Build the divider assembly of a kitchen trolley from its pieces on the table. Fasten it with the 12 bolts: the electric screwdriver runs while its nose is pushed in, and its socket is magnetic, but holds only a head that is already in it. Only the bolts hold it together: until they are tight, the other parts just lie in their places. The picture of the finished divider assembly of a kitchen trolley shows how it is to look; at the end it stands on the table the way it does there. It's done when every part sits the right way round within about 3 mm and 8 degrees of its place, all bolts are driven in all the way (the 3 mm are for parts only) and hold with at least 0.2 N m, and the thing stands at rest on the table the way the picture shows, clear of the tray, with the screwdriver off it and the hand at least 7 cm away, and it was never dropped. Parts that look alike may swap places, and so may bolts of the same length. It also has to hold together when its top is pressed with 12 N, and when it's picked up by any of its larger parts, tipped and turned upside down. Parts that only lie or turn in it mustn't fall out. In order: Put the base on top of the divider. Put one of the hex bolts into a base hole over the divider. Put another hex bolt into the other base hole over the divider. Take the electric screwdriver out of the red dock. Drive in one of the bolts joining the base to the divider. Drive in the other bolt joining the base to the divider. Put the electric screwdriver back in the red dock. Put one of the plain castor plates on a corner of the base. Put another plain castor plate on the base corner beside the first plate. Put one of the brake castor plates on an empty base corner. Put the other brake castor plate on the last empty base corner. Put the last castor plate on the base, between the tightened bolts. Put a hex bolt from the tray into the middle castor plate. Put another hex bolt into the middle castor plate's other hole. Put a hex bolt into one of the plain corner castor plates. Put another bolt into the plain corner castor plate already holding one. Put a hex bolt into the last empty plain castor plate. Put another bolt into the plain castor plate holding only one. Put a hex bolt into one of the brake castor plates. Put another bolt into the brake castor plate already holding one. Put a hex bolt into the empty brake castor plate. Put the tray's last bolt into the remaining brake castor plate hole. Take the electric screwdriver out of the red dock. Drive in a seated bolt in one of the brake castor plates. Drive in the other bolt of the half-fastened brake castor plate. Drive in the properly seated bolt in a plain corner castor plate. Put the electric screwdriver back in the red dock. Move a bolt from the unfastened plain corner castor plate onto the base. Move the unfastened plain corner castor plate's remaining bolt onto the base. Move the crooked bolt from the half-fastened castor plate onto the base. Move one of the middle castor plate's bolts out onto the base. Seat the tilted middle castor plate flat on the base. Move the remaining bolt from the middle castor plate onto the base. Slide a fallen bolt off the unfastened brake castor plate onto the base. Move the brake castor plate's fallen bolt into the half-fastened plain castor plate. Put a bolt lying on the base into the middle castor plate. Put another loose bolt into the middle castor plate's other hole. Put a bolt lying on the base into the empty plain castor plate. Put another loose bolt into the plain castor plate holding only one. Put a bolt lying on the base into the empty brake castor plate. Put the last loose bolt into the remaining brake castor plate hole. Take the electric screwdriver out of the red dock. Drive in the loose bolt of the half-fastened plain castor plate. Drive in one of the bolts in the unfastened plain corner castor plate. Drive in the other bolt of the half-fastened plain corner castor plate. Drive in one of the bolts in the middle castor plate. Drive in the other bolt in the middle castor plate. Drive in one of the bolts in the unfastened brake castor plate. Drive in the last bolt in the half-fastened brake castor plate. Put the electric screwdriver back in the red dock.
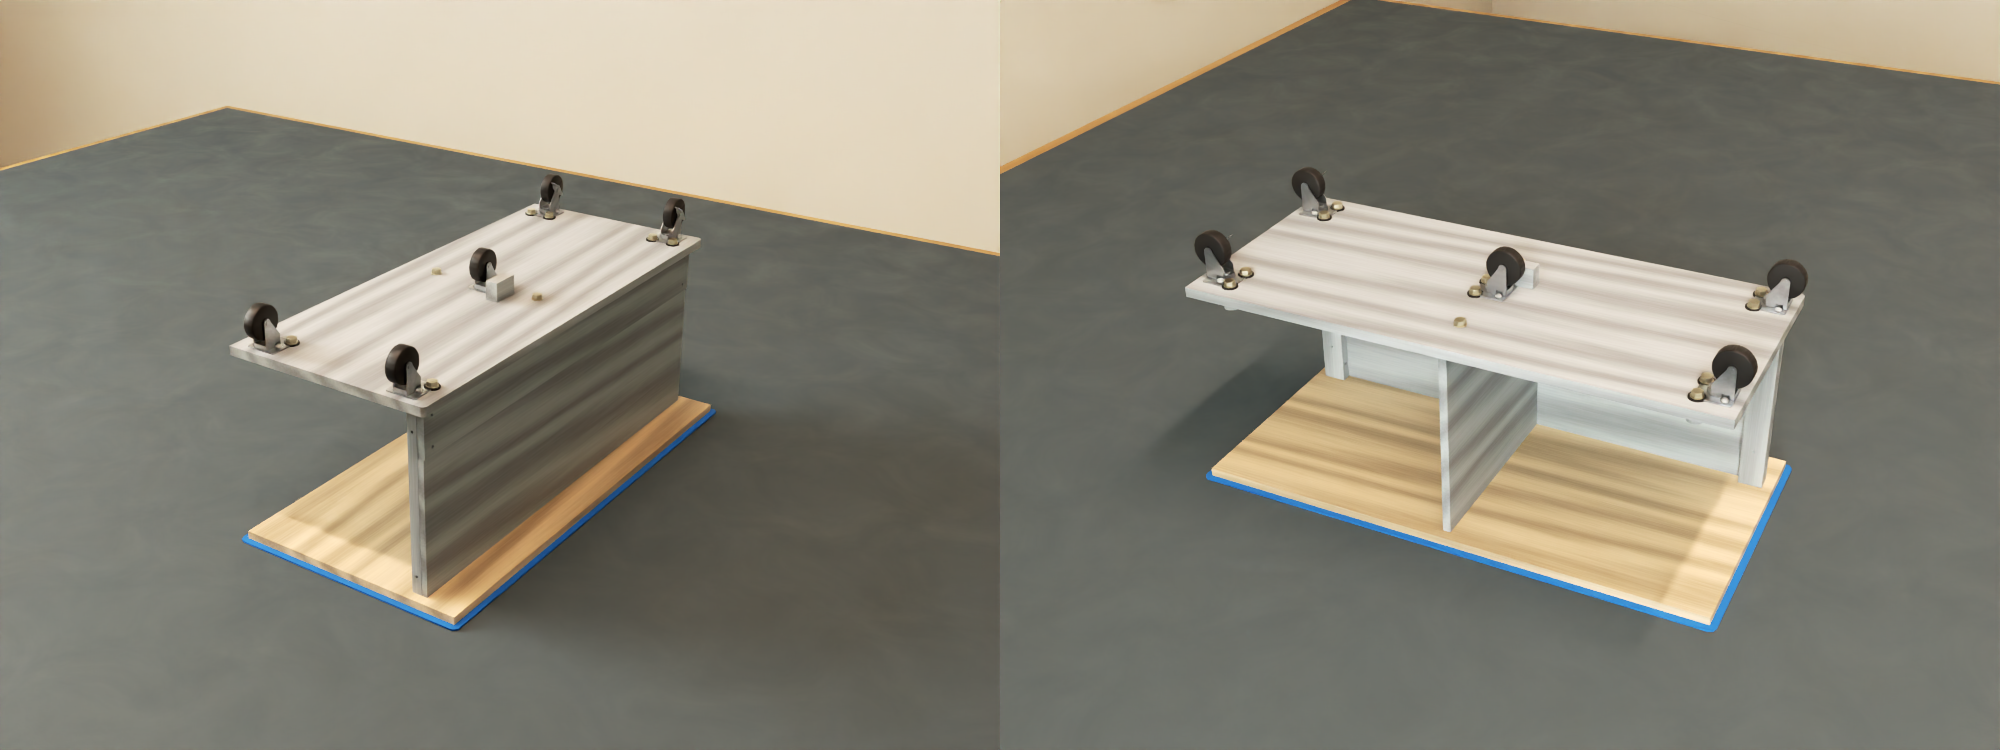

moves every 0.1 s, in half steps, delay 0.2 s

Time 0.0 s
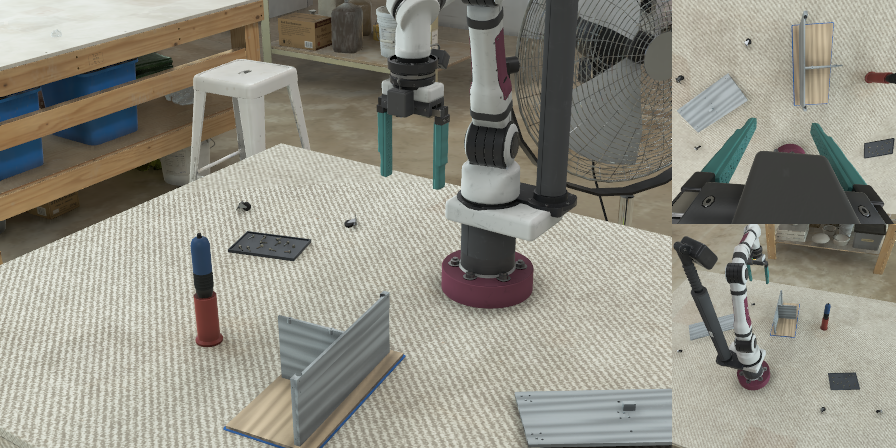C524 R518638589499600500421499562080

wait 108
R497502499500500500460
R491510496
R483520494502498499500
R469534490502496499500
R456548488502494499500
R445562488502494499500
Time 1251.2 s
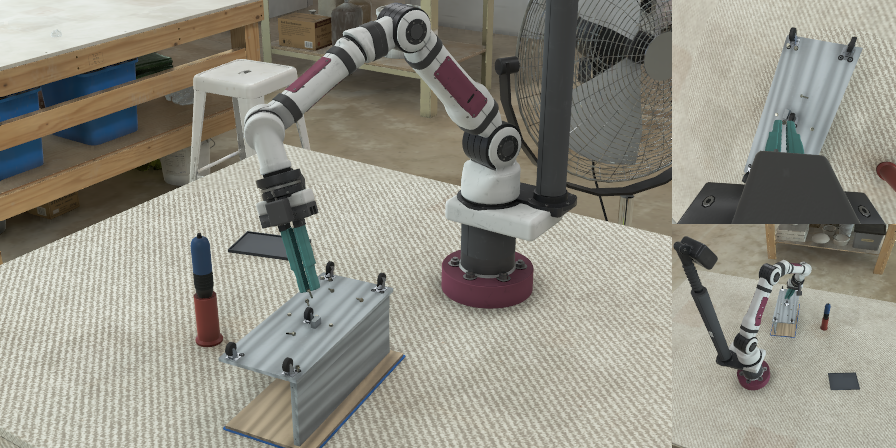C524 R479680586522592467407530520006

R496508514506444531500
R496516509507452524500
R498520504506462518500
R498526501503476510500
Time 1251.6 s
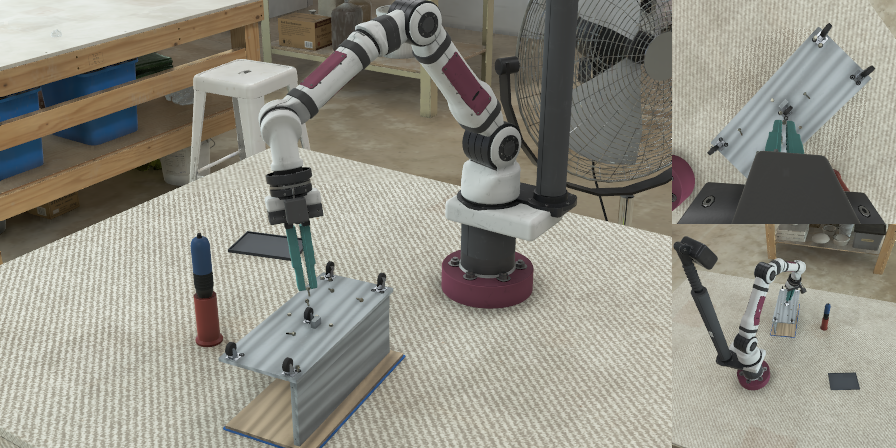C524 R478681590511597478403506478006

R501528497501488506500
R501524497
R502516499
R500508500
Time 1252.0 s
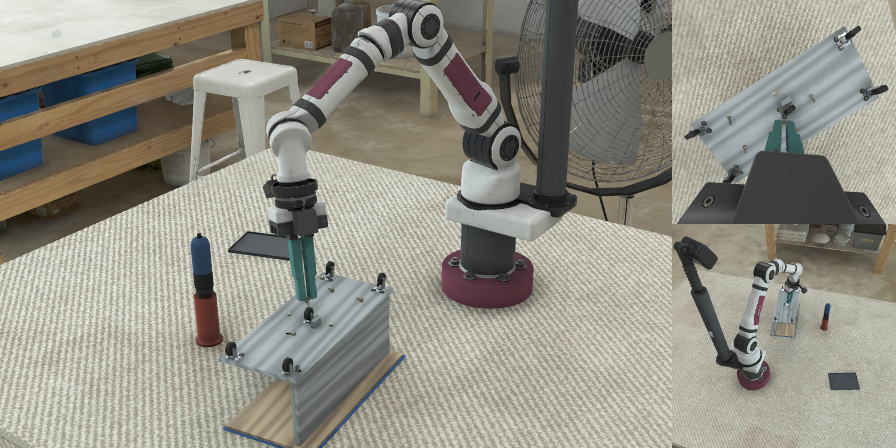C524 R478686590506598482409498459006

hold
hold
hold
hold
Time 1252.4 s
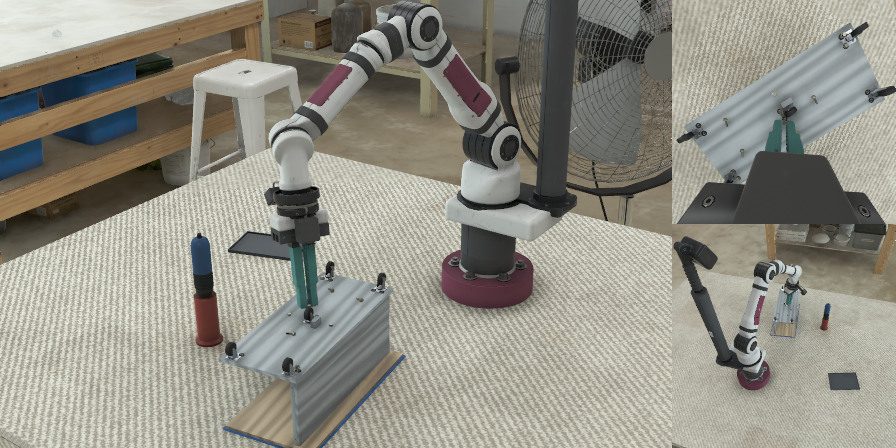C524 R478688590506598482409498459006

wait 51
R501504497
R500508496
R501508497
R500506500
R500506500
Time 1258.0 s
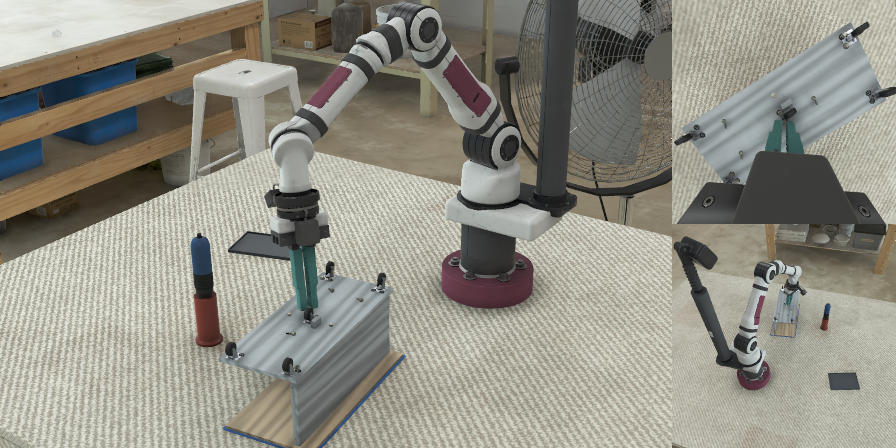C524 R478689589506598482409498459006

R500506500
R500504500
hold
hold
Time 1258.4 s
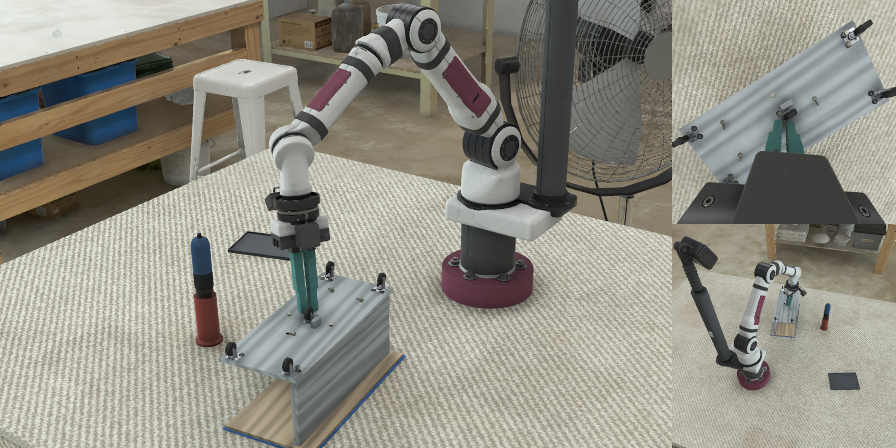C524 R478690589506598482409498459006

hold
hold
hold
hold
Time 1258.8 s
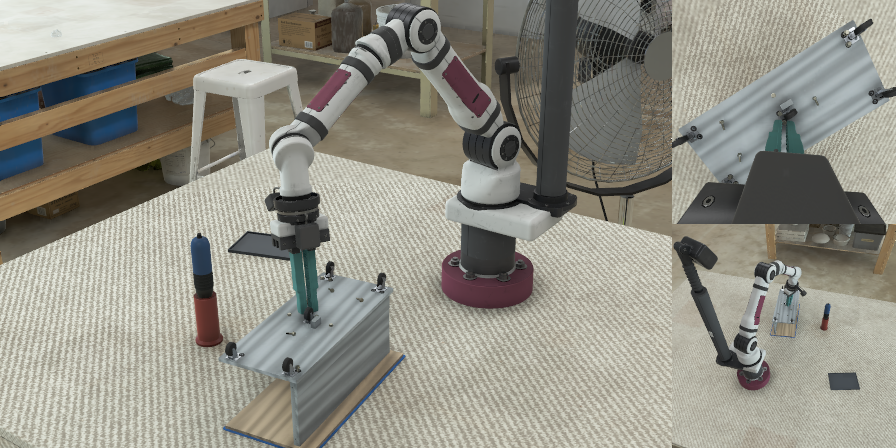C524 R478691589506598482409498459006

hold
R497502499
R497504499499500498500
hold
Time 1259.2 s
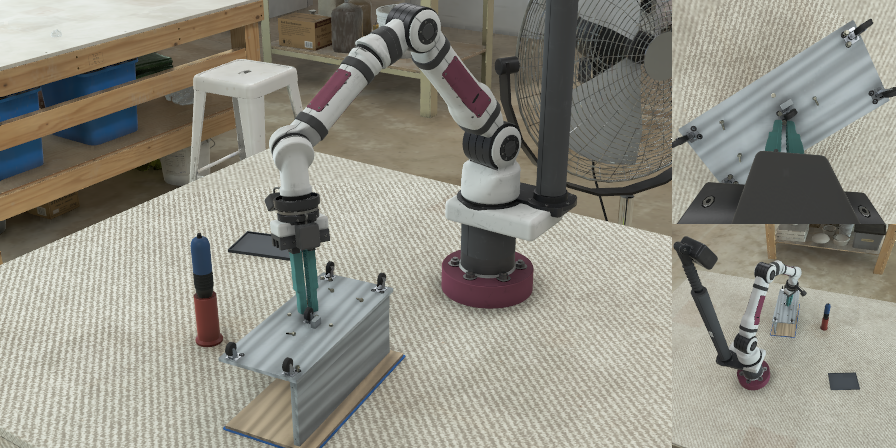C524 R478691589506598482409498459006

R500502500
R500504500
R500504500
R500504500
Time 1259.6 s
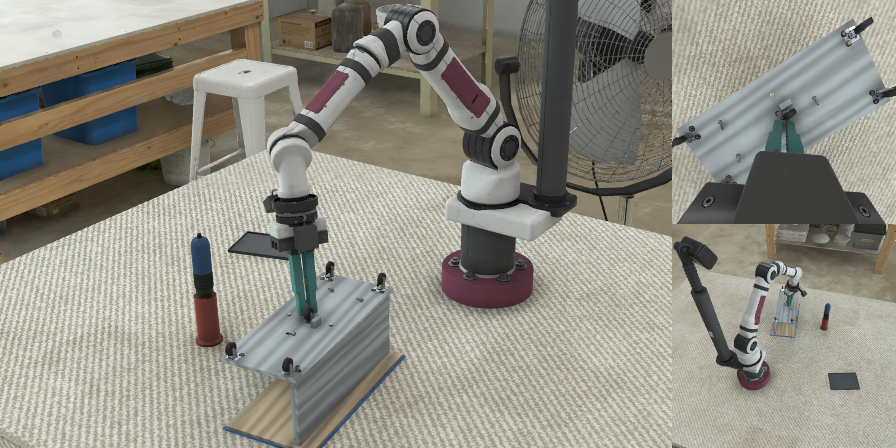C524 R478691589506598481409498459006

hold
hold
hold
hold
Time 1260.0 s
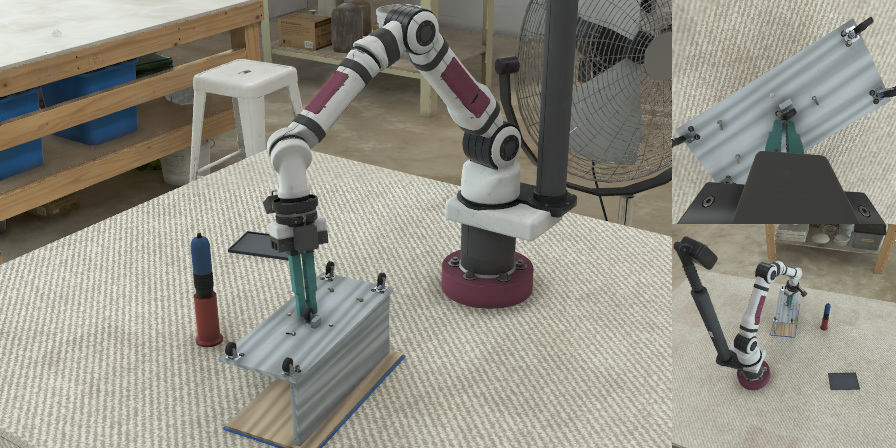C524 R478691589506598481409498459006

hold
hold
hold
hold
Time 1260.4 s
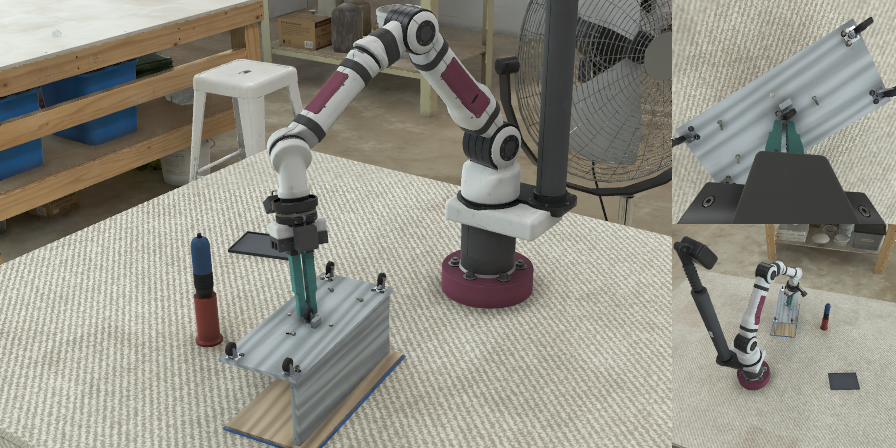C524 R478691589506598481409498459006

hold
hold
hold
R503504501501504502500
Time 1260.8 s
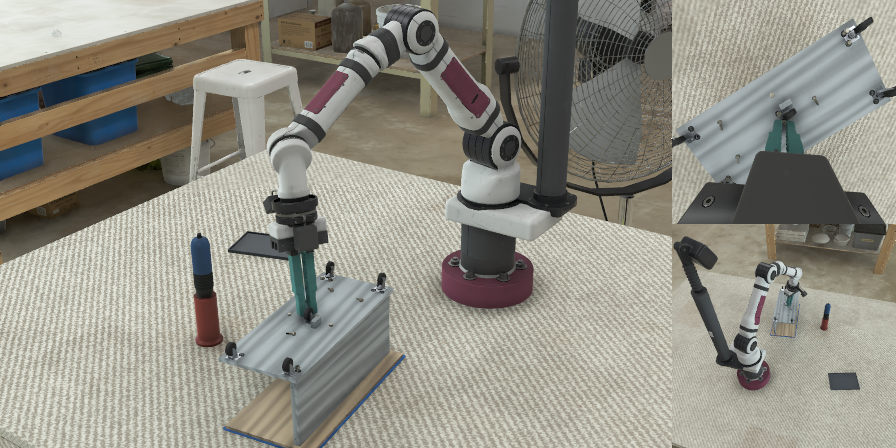C524 R478691589506598481409498459006

R503504501501508502500
R503504501500512500500
R503502501500514500500
R502502499500518500500
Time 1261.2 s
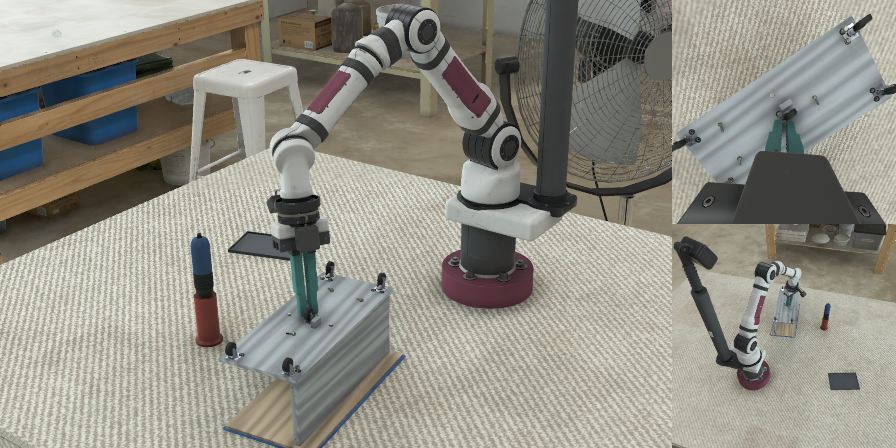C524 R478692589505598481407497463006

R502502499502520499500
R503502501500520500500
R502502499499518498500
R502502499499512498500
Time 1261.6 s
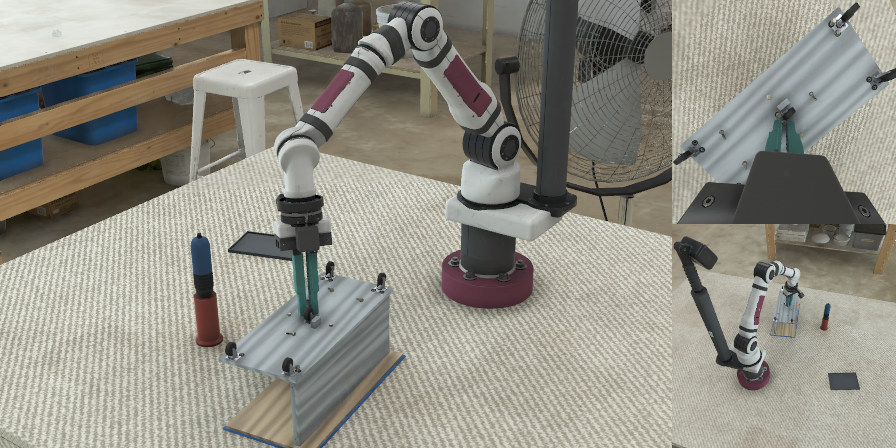C524 R478692589502598481403497476006

hold
hold
hold
hold
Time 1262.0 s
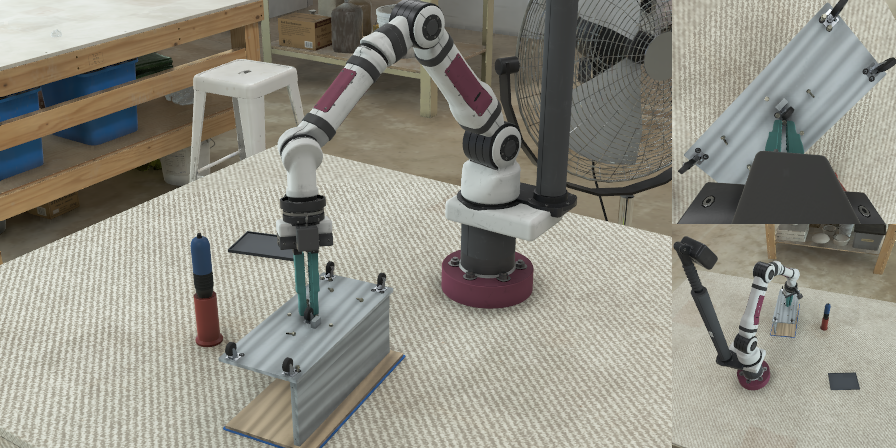C524 R478692589501598480401497483006

hold
hold
hold
hold
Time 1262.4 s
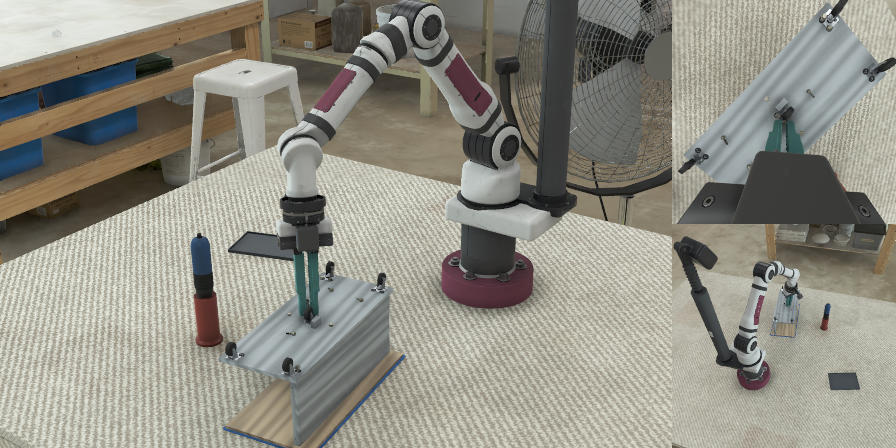C524 R478692589501598480402498483006

hold
hold
hold
hold
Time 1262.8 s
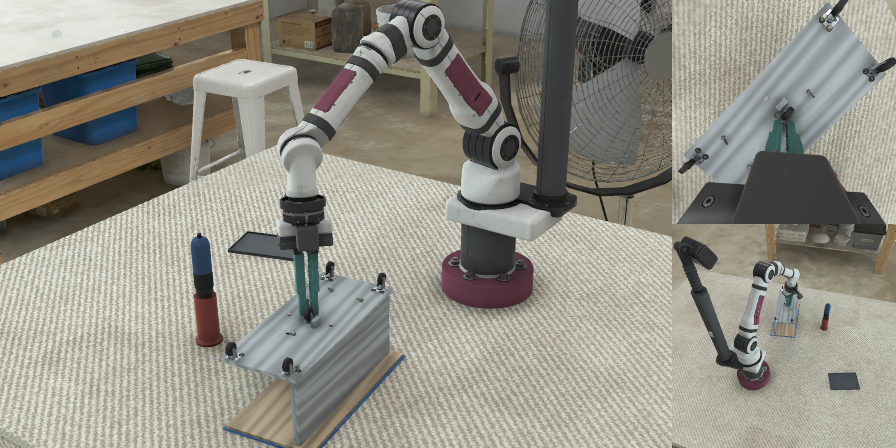C524 R478692589501598480402498483006

hold
hold
hold
hold
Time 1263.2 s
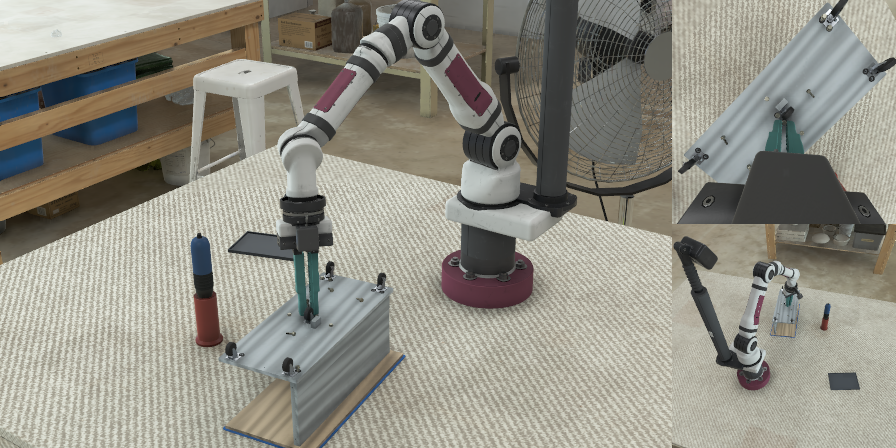C524 R478692589501598480402498483006

hold
hold
hold
hold
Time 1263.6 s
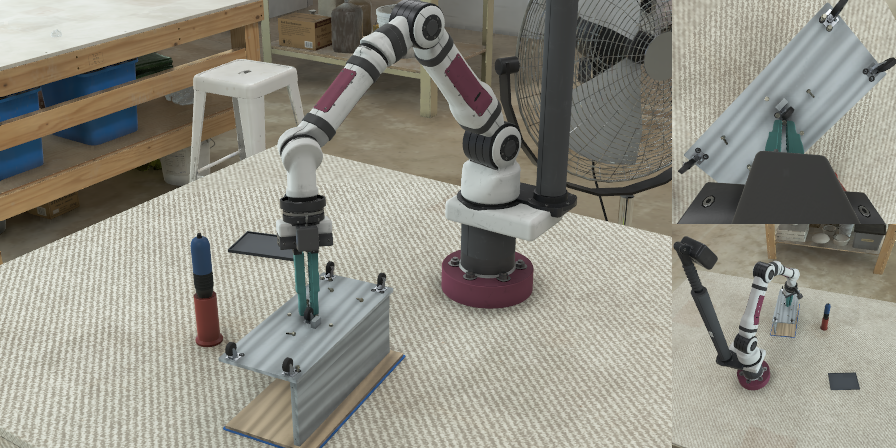C524 R478692589501598480402498483006

hold
hold
hold
hold
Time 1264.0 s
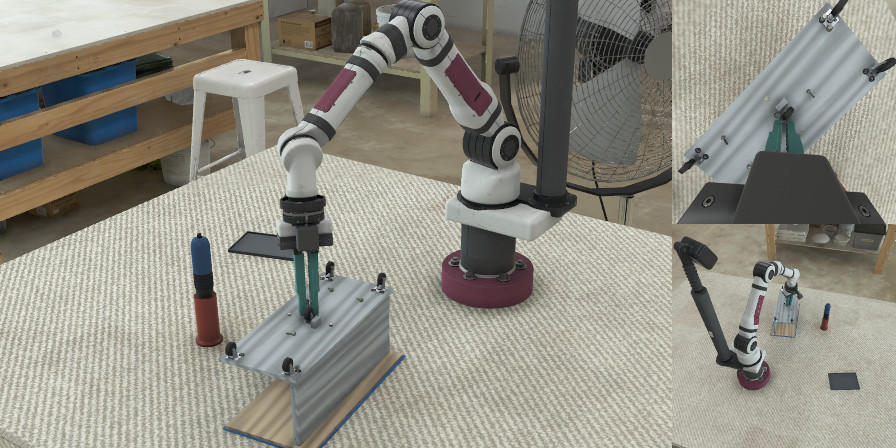C524 R478692589501598480402498483006

hold
hold
hold
hold
hold
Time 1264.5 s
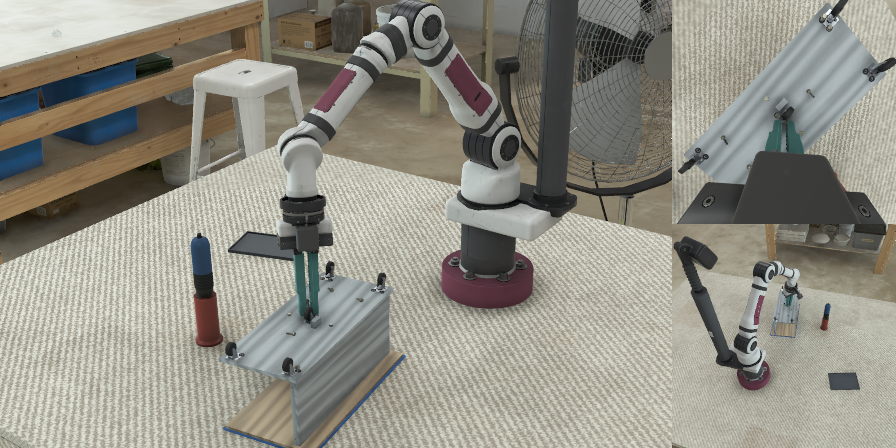C524 R478692589501598480402498483006

hold
hold
hold
hold
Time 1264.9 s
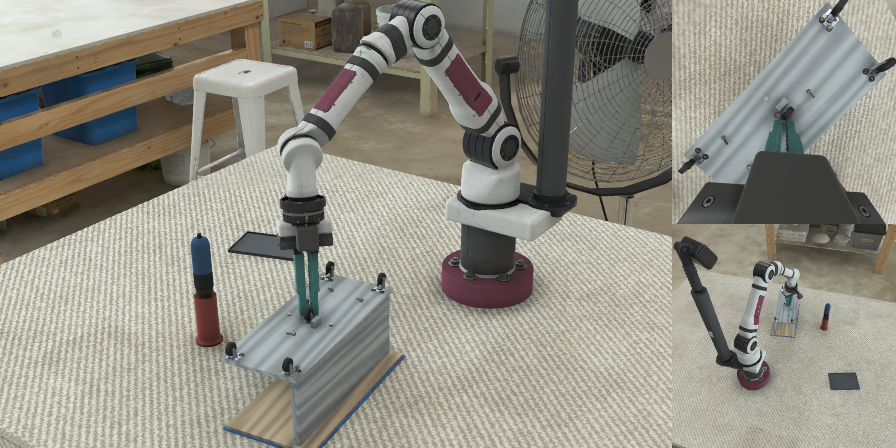C524 R478692589501598480402498483006

hold
hold
hold
hold
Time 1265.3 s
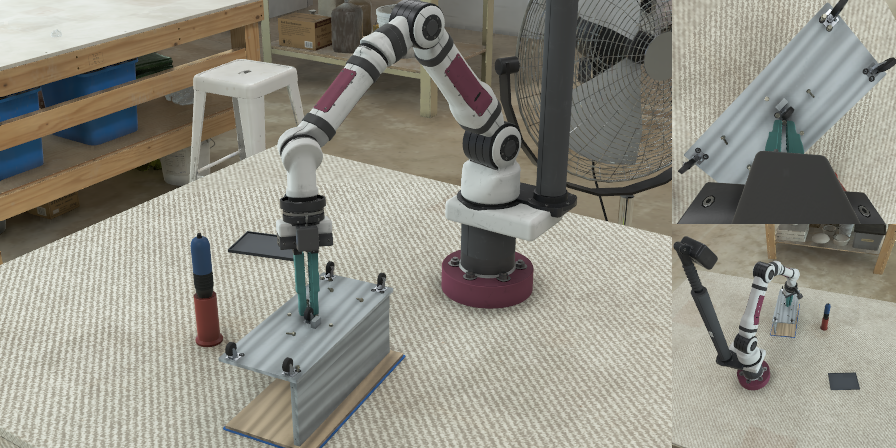C524 R478692589501598480402498483006

hold
hold
R502502499500500500504
hold
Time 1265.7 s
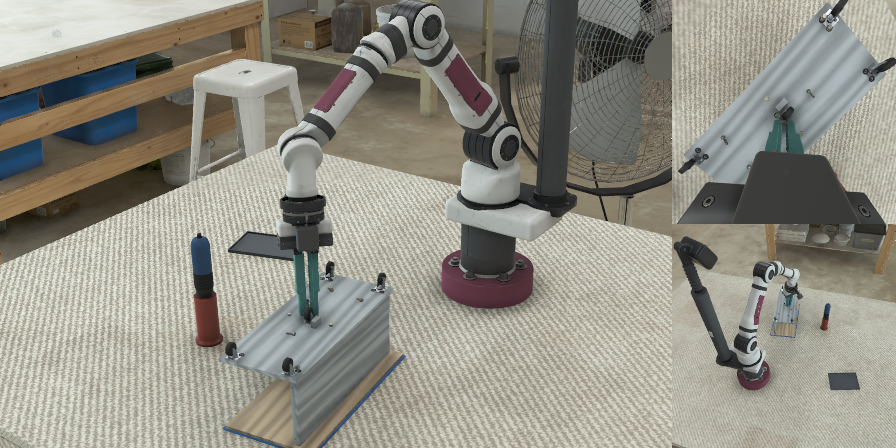C524 R478692589501598480402498483006

hold
R500496500
R499488503
R499476505
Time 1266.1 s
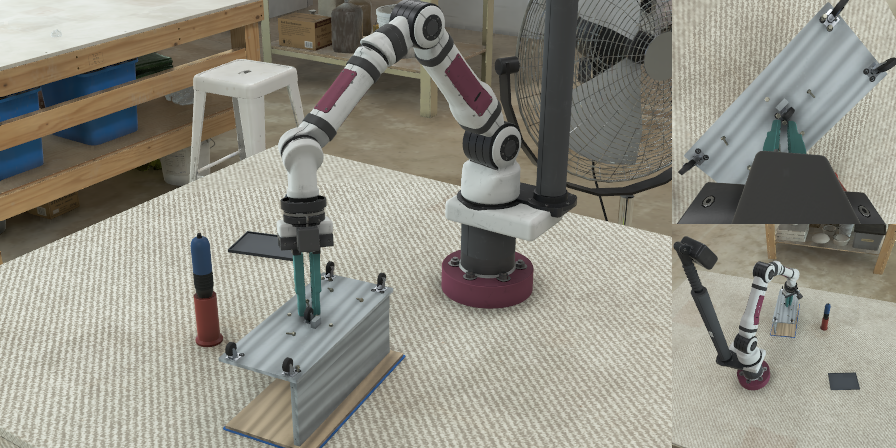C524 R479692589501598480401497483010

R501468506503496501510
R500462504510488506500
R503464501518480511500
R503470498526472517500
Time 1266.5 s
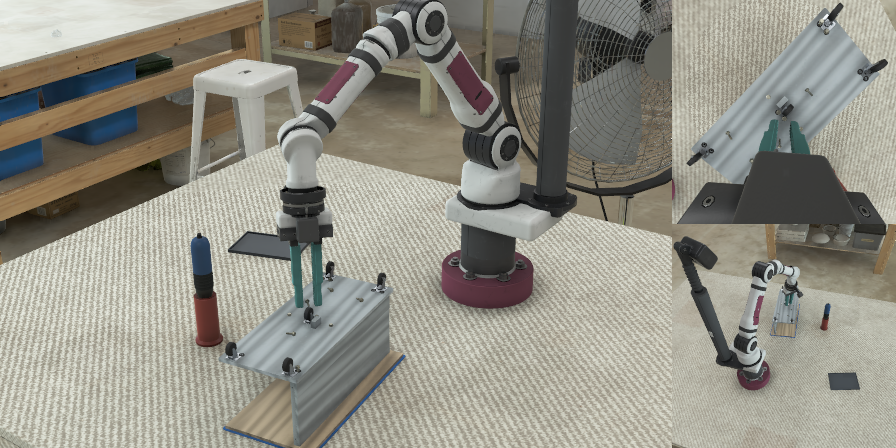C524 R479687590501598480402497482020

R500478493536464523500
R496484486541460527500
R493490481546458531500
R490494475547460533500
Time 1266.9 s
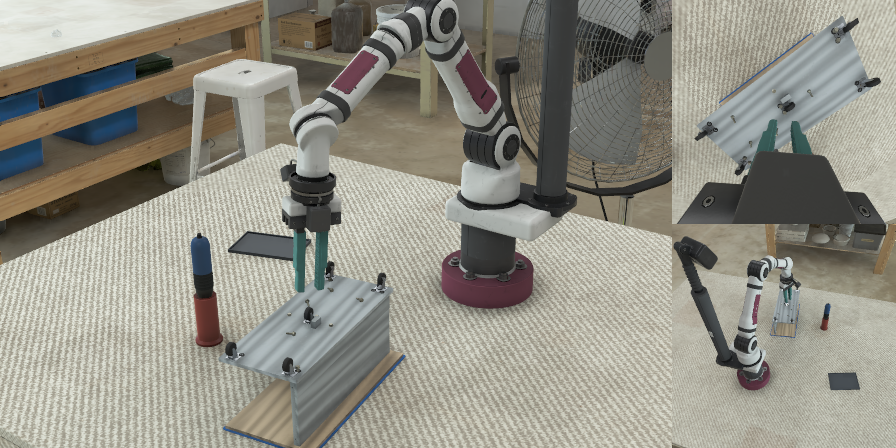C524 R479681590491600498408491462020

R487496470546462536500
R484500465546466540500
R482506462547468542500
R482514462548470544500
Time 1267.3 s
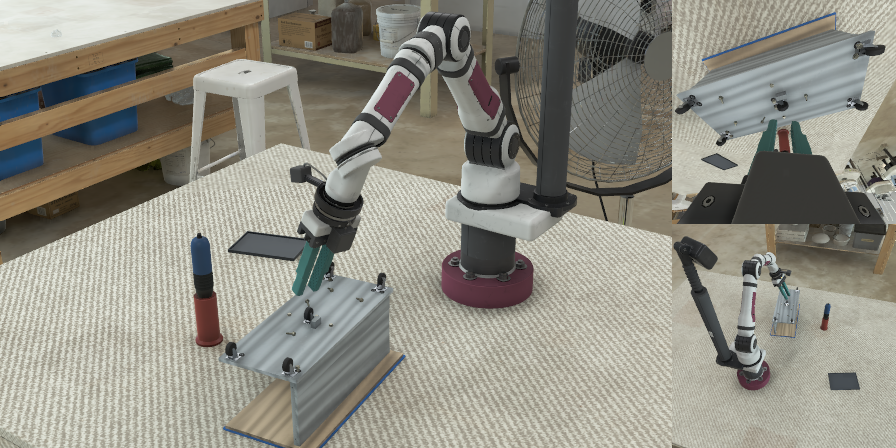C524 R477679585464590524426488433020

R484520465546474543500
R488524472540480542500
R493526481533484537500
R498520489524490525500
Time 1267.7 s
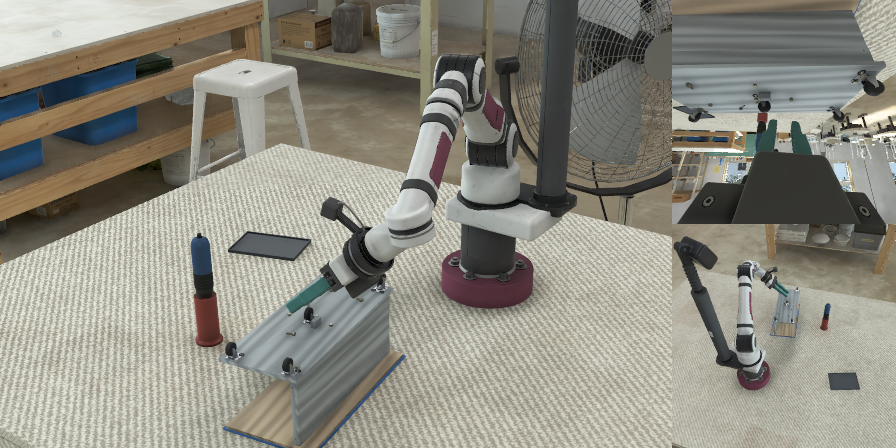C524 R474682577433563539445494416020

R500512496513494515500
hold
hold
R500500500500500500500
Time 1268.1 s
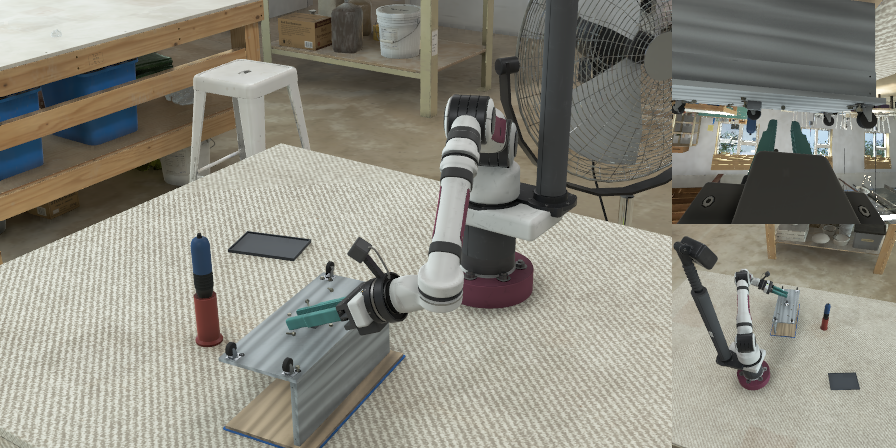C524 R473686574419540543453499412020

hold
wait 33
R499504503
R498508504
R496512505503500501494
